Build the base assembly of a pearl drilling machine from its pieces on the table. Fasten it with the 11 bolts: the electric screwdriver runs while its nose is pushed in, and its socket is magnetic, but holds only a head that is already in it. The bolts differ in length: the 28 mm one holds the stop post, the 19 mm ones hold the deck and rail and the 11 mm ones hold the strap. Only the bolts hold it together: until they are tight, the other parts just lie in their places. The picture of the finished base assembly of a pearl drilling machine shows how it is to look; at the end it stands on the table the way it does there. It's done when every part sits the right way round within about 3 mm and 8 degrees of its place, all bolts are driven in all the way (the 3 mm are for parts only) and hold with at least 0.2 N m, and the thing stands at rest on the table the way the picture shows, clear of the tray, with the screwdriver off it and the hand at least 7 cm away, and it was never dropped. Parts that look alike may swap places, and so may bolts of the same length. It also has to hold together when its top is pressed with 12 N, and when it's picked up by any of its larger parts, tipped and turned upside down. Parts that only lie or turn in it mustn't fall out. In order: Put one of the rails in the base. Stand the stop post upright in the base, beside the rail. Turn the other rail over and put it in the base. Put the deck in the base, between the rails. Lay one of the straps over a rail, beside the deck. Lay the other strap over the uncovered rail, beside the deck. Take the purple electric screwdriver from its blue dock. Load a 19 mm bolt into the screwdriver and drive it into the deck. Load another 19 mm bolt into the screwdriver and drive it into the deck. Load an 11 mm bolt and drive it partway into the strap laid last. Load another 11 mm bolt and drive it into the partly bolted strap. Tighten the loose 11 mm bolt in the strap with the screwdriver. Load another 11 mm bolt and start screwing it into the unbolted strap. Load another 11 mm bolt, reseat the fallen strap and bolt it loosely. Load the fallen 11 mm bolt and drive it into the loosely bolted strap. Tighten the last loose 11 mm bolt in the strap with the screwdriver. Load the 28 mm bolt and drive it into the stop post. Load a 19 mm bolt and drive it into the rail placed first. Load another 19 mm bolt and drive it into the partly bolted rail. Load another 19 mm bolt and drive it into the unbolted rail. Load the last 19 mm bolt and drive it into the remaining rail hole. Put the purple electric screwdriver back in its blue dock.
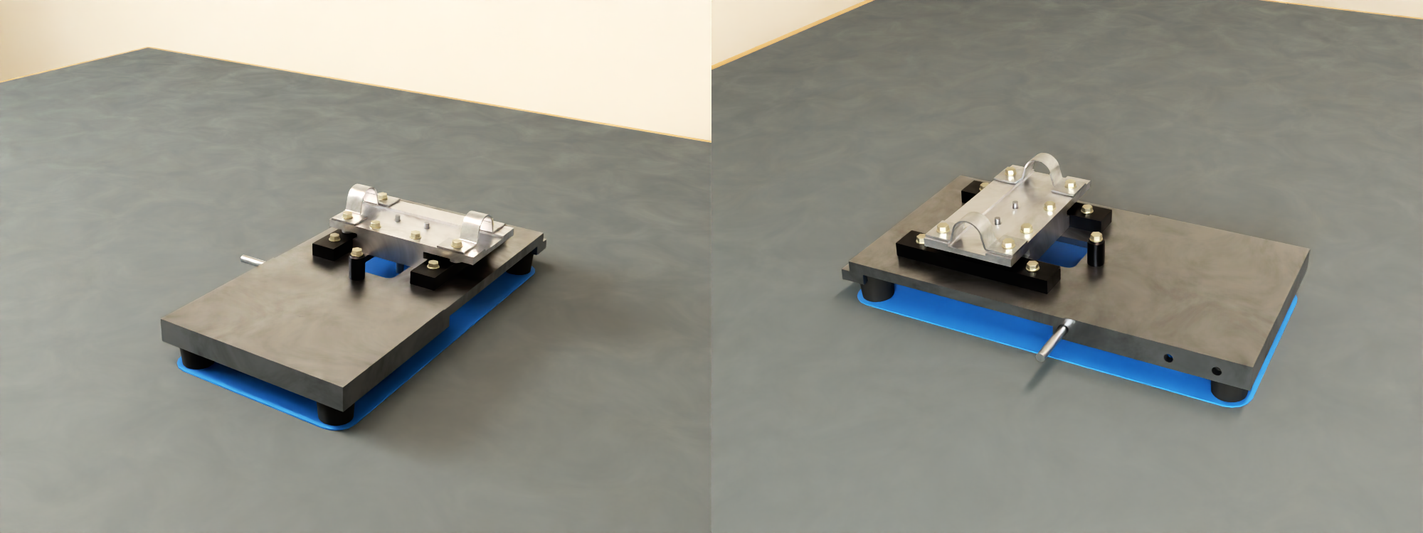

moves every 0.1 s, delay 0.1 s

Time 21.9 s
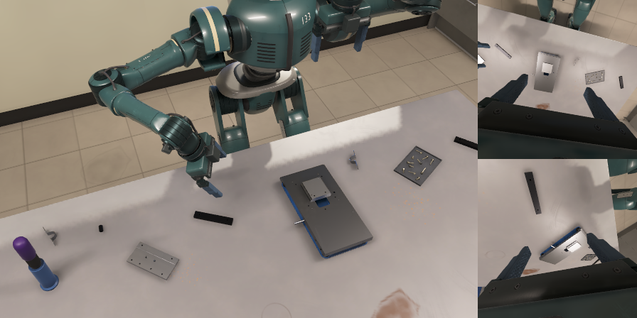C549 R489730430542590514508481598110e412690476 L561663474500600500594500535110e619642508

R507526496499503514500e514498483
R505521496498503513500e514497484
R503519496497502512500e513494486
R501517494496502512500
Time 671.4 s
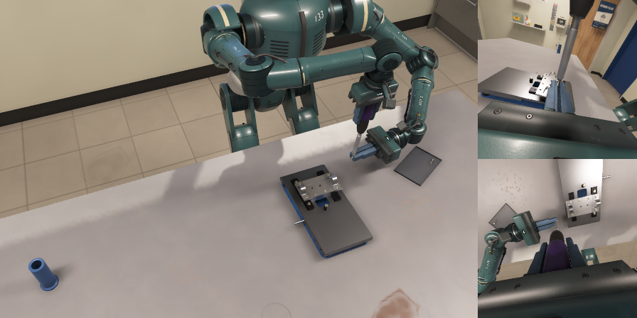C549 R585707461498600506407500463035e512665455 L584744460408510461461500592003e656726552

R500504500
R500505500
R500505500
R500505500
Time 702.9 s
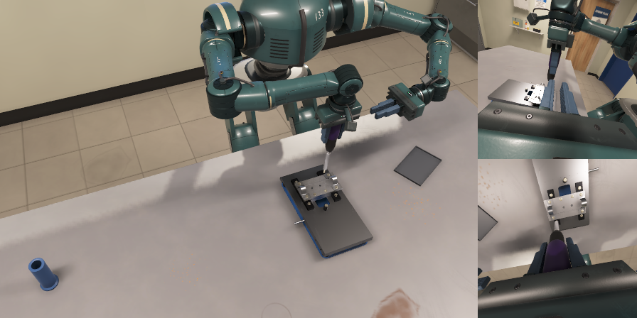C549 R565725460498600506407500464035e493676448 L597715476408510461461500592013e666705570

L500499501
hold
L500500500
hold
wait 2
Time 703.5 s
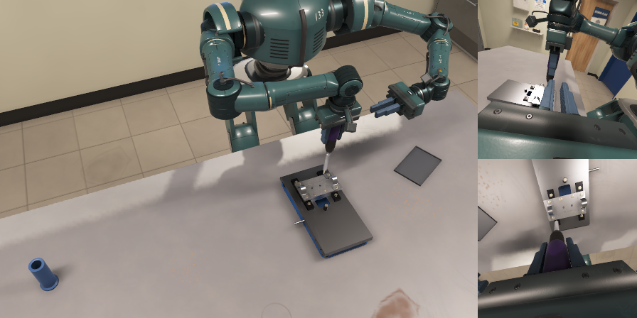C549 R565725460498600506407500464035e492676448 L597715476408510462461500592013e666705570

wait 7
R499500501
R498502504
R498504504
R499504502
R500503500
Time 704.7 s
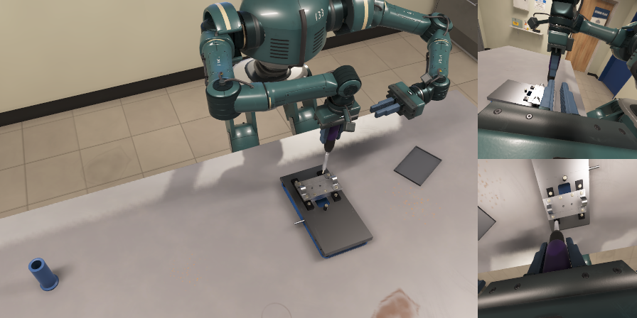C549 R565726461498600506407500464035e492677448 L597715477408510462461500592013e666705570

R500502500
R500501500
R500501500
R500501499
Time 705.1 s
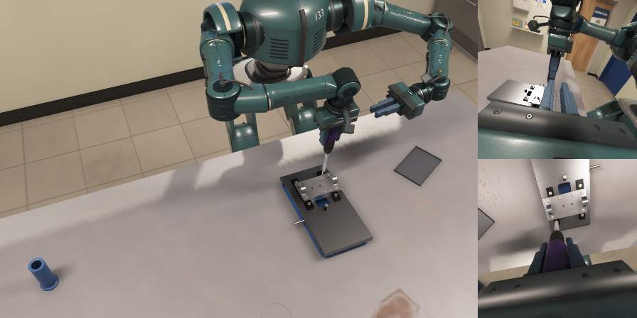C549 R565728461498600506407500464035e492678448 L597715476408510462461500592013e666705570

R500501500
R500503500
R500504500
R500504500
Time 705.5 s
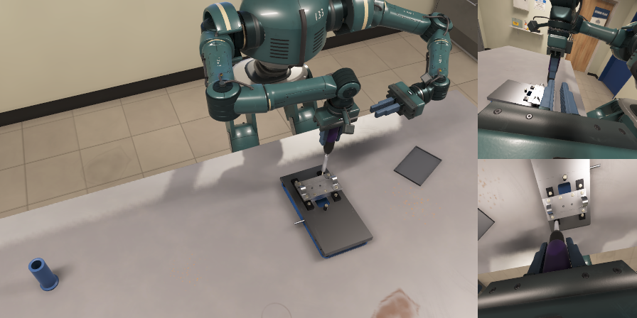C549 R565728461498600506407500464035e492678448 L597715477408510462461500592013e666705570

hold
hold
hold
hold
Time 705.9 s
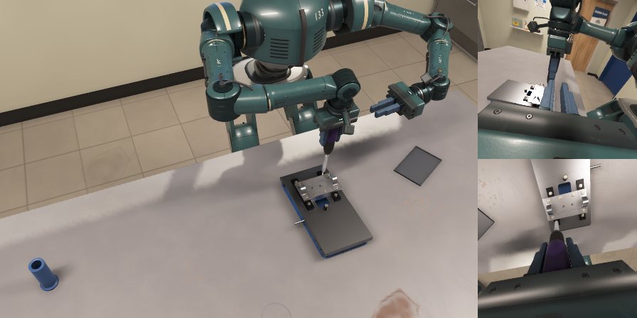C549 R565728461498600506407500464035e492678448 L597715477408510462461500592013e666705570

hold
hold
hold
R499504500
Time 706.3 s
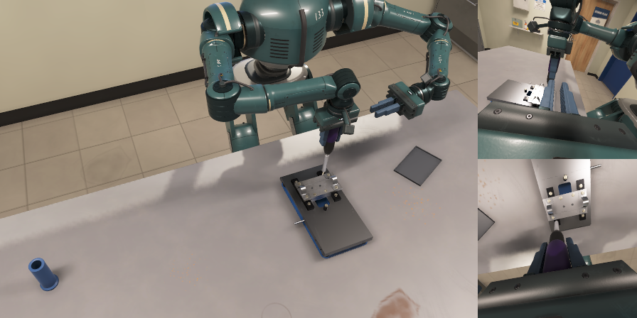C549 R565728461498600506407501464035e492678448 L597715477408510462461500592013e666705570

R498504500
R498504501
hold
R501503500
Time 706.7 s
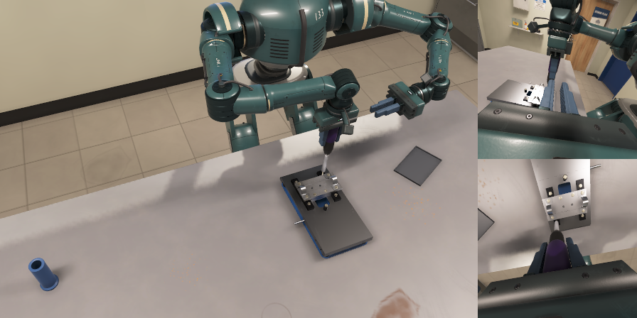C549 R565729461498600506407501464035e492678448 L597715477408510462461500592013e666705570

R501499499
R500499499
R499499499
R498499499
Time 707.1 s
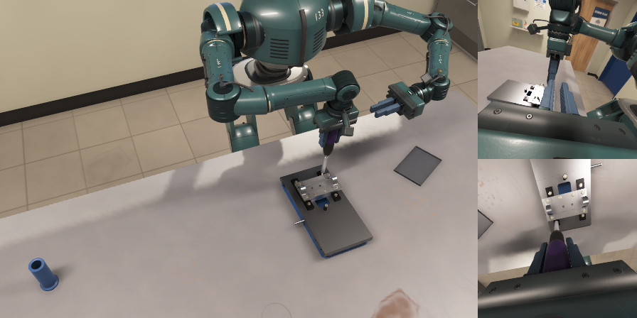C549 R565730461498600507407500464035e492679448 L597715477408510462461500592013e666705570

R498499500
R499499501
R499499502e501495500
R500499502
